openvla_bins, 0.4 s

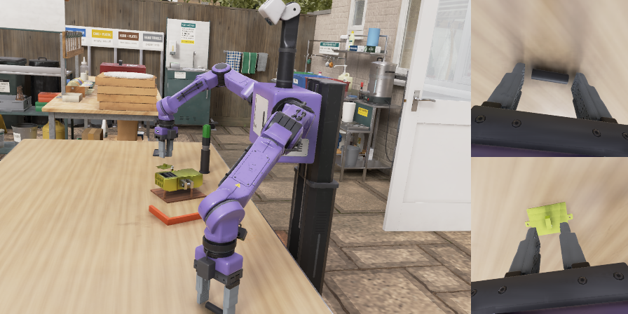R -306 -12 1937, -7 97 25, 66 -14 74, 30. L -42 310 934, -7 97 25, 75 22 -62, 66. Base. Camera 1320, 7 -96 -25

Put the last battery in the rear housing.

128 128 128 128 128 128 80 128 128 128 128 128 128 151 128 128 128
